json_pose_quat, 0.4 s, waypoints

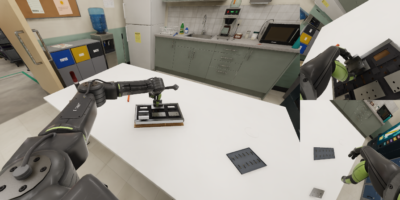R 480 -330 264, 1 0 -100, 99 17 1, 69, tips 15 5 124, 24 89 125, 6 89 126, -10 40 66, -21 39 60. L 617 335 101, 0 0 -100, -80 -60 0, 46, tips 14 -17 124, 23 -79 125, 6 -79 125, -10 -43 56, -22 -41 51. Base. Head 33 38. Camera 95 47 593, 65 43 -62, 55 -84 0
{"right": {"position": [0.480, -0.330, 0.264], "rotation": [0.005, 0.644, 0.765, 0.003], "gripper": 0.069, "thumb": [0.015, 0.005, 0.124], "index": [0.024, 0.089, 0.125], "middle": [0.006, 0.089, 0.126], "ring": [-0.010, 0.040, 0.066], "little": [-0.021, 0.039, 0.060]}, "left": {"position": [0.617, 0.335, 0.101], "rotation": [0.000, 0.895, -0.447, 0.000], "gripper": 0.046, "thumb": [0.014, -0.017, 0.124], "index": [0.023, -0.079, 0.125], "middle": [0.006, -0.079, 0.125], "ring": [-0.010, -0.043, 0.056], "little": [-0.022, -0.041, 0.051]}, "base": [0.000, 0.000, 0.000], "head": [0.580, 0.671]}

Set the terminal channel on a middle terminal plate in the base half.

{"right": {"thumb": [0.015, 0.005, 0.125], "middle": [0.006, 0.088, 0.126], "ring": [-0.010, 0.041, 0.066]}, "left": {"position": [0.616, 0.337, 0.093], "rotation": [0.000, 0.895, -0.446, 0.012], "gripper": 0.032, "thumb": [0.018, -0.052, 0.113], "index": [0.022, -0.060, 0.122], "middle": [0.006, -0.062, 0.120], "ring": [-0.011, -0.043, 0.055], "little": [-0.021, -0.041, 0.051]}, "head": [0.578, 0.671]}
